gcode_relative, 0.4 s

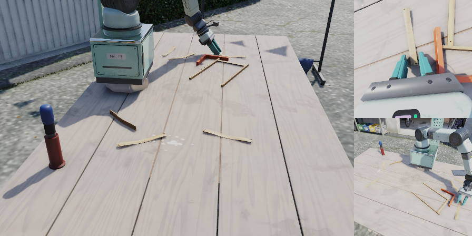R 385 436 19, 61 -10 -78, -17 -99 0, 32. Camera 402 -1425 634, -11 87 -48, 99 13 0

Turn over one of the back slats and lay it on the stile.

G91 G1 X0.0 Y0.0 Z0.0 A0.0 B0.0 C0.0 S22.2
